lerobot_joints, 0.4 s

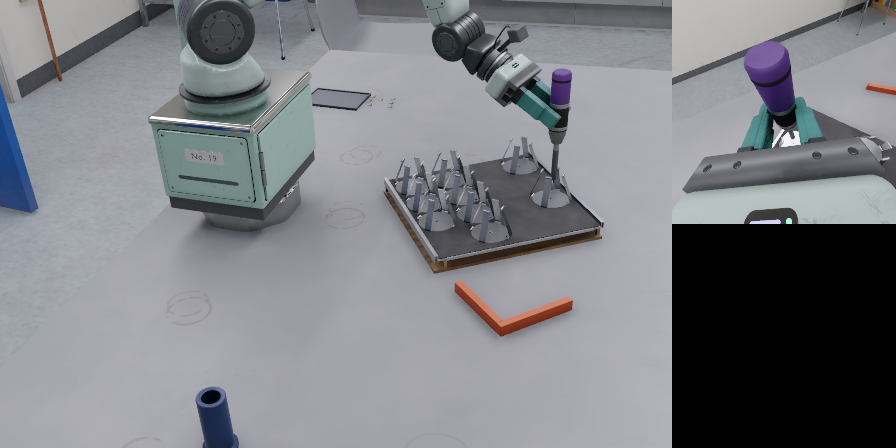R joints -39 47 -14 116 -127 41 -9, 560 114 198, 83 -24 -50, -28 -96 0, 33. Camera 714 -1230 812, -34 78 -52, 93 36 -7
{"j1.pos": -39.3, "j2.pos": 47.1, "j3.pos": -14.1, "j4.pos": 116.2, "j5.pos": -127.1, "j6.pos": 41.0, "j7.pos": -8.6, "grip.pos": 35}

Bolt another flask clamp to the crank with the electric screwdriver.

{"j1.pos": -39.1, "j2.pos": 48.0, "j3.pos": -13.7, "j4.pos": 116.2, "j5.pos": -127.9, "j6.pos": 42.0, "j7.pos": -7.5, "grip.pos": 0}
